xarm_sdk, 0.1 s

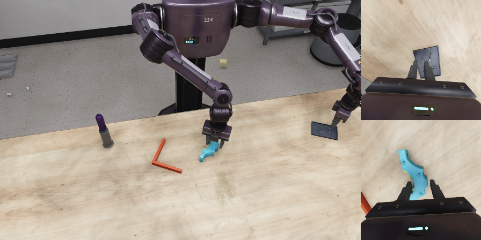R 490 35 43, -1 -1 -100, 43 90 -1, 48. L 439 592 50, -3 -3 -100, 78 -63 0, 16. Base. Camera 1183 -183 1108, -62 6 -79, 10 99 0
right.set_servo_cartesian([489.7, 35.4, 42.6, -179.4, -0.2, 154.7])
right.set_gripper_position(373)
left.set_servo_cartesian([438.6, 591.9, 50.3, -179.9, 2.1, 51.1])
left.set_gripper_position(125)
base.move(0.0, 0.0, 0.0)

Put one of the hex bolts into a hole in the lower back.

right.set_servo_cartesian([493.2, 21.1, 60.8, -179.8, -0.4, 151.2])
right.set_gripper_position(481)
left.set_servo_cartesian([439.6, 590.2, 50.9, -179.9, 2.2, 49.1])
base.move(-0.1, 0.1, 0.0)
